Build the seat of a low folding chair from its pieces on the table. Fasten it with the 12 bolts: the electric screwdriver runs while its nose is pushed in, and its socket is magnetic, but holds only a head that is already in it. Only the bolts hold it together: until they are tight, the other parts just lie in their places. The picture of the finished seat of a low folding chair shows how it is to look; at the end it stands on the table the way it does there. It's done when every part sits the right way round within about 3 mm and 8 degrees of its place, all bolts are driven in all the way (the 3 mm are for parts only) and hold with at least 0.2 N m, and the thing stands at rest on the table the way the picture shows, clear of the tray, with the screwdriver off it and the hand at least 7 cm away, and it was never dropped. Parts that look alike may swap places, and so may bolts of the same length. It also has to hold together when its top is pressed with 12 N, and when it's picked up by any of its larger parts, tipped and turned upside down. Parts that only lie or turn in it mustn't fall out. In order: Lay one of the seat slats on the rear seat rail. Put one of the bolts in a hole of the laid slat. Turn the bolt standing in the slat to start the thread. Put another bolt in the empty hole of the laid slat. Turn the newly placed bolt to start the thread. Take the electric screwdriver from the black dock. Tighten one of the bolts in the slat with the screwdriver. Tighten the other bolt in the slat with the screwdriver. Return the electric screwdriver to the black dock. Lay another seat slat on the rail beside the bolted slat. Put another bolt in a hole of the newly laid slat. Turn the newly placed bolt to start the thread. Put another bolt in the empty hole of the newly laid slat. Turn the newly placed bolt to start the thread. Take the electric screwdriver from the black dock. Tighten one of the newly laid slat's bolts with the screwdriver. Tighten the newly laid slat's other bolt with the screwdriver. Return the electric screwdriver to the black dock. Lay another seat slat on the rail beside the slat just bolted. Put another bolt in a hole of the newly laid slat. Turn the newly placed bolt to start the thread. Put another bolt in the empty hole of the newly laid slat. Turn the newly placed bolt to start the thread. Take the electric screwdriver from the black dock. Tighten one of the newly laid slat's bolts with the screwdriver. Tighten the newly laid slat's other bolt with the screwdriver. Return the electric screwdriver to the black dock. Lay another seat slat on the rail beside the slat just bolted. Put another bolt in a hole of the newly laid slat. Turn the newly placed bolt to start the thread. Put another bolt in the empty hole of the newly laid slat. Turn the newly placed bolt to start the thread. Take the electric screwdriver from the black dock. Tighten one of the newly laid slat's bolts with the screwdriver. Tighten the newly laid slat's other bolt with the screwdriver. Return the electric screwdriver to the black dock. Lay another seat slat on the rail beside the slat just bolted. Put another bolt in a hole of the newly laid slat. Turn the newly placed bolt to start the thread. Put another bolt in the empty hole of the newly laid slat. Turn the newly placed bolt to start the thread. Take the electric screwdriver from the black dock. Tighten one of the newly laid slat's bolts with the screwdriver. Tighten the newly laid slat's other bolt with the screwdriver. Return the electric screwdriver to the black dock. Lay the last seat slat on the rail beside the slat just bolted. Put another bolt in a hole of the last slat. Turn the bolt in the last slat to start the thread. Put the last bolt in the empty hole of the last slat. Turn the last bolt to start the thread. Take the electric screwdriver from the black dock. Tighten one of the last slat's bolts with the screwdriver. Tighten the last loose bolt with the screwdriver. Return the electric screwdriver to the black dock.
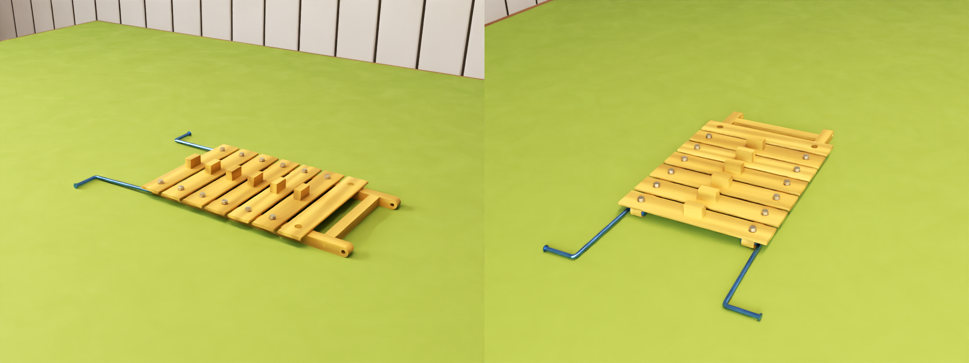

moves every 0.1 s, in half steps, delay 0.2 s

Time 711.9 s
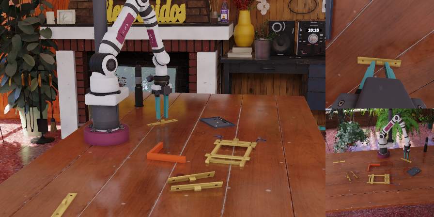C513 R497624726501600497417499445028

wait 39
R502502500
R502504502
R500508502
R500510500
R500512498
R498512500
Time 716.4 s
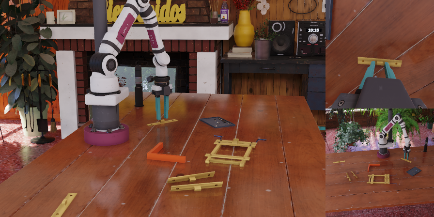C513 R497625727501600497417499445028

R498510500
R500506500
hold
hold
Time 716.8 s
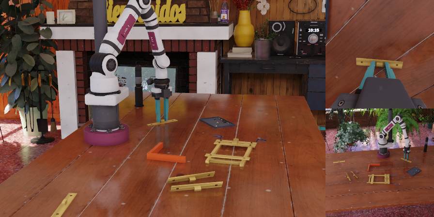C513 R497627726501600497417499445028

R500500500500500500496
hold
hold
R498500500500500500496
hold
